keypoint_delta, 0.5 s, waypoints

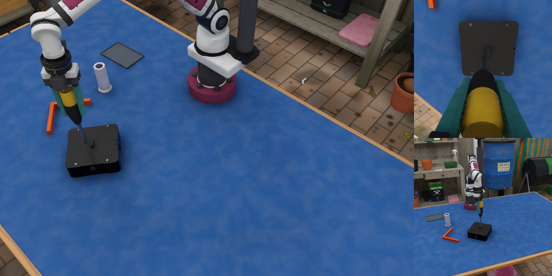R -357 748 723, 1 100 -9, 100 0 6, 36. Camera 961, 0 77 64, 100 0 0

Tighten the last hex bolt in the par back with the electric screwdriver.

R529490559545500501470500509
